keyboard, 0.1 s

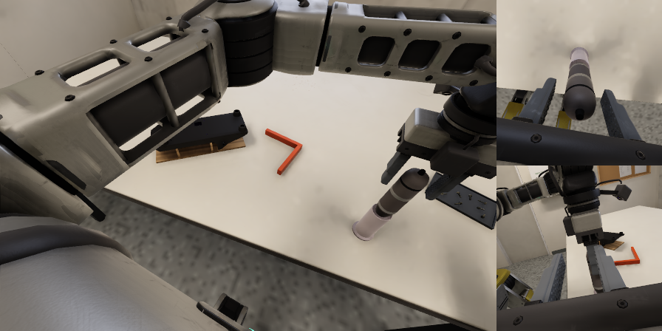R 378 212 133, -89 0 45, 45 0 89, 38. L 271 295 208, 0 100 0, 89 0 -46, 58. Base. Head 27 50. Camera 489, 0 77 64, 100 0 0

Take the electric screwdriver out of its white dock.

L> f8
